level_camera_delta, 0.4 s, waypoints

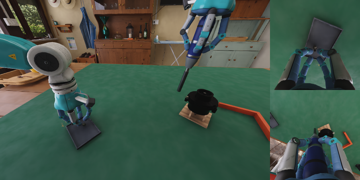R 176 42 300, -7 100 3, 91 8 -40, 27, tips 0 -20 122, 21 0 122, 0 20 123, -21 0 122. L -200 271 239, -1 100 0, 36 0 -93, 19, tips 0 16 123, 16 0 123, 0 -16 123, -17 0 123. Base. Head 0 32. Camera 301, 0 53 85, 100 0 0

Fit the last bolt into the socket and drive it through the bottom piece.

R440550500522476531486t500527483i460505467m499456461r541505465 L498510502500504500499t500499500i499500500m500501500r501500500 B500500500 E499501
